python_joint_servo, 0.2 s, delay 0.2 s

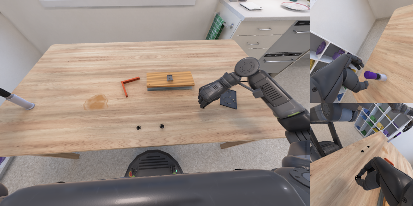R joints 39 60 -29 108 104 -93 -69, 365 -268 99, 0 0 -100, -27 96 0, 0, tips 14 35 124, 17 55 126, 7 45 63, -10 43 56, -22 42 51. L joints 94 68 -57 49 46 -88 32, 471 728 274, -9 -4 -100, -48 -88 8, 45, tips 14 -17 124, 24 -76 126, 6 -77 126, -10 -40 66, -21 -40 59. Torso joints 240. Base. Head -3 53. Camera 108 -3 554, 53 -4 -85, -6 -100 1
right.servo_j([0.680, 1.046, -0.513, 1.884, 1.816, -1.622, -1.203])
right.gripper.move(0.000)
right.move_thumb(0.014, 0.035, 0.124)
right.move_index(0.017, 0.055, 0.126)
right.move_middle(0.007, 0.045, 0.063)
right.move_ring(-0.010, 0.043, 0.056)
right.move_little(-0.022, 0.042, 0.051)
left.servo_j([1.640, 1.179, -0.987, 0.847, 0.798, -1.535, 0.560])
left.gripper.move(0.045)
left.move_thumb(0.014, -0.017, 0.124)
left.move_index(0.024, -0.076, 0.126)
left.move_middle(0.006, -0.077, 0.126)
left.move_ring(-0.010, -0.040, 0.066)
left.move_little(-0.021, -0.040, 0.059)
torso.move(0.240)
base.move(0.000, 0.000, 0.000)
head.move(-0.059, 0.922)

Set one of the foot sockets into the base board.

right.servo_j([0.815, 0.910, -0.539, 1.649, 1.623, -1.496, -0.934])
right.move_thumb(0.016, 0.045, 0.121)
right.move_index(0.018, 0.046, 0.123)
right.move_little(-0.021, 0.041, 0.051)
left.servo_j([1.640, 1.179, -0.987, 0.846, 0.798, -1.534, 0.560])
left.move_thumb(0.015, -0.017, 0.124)
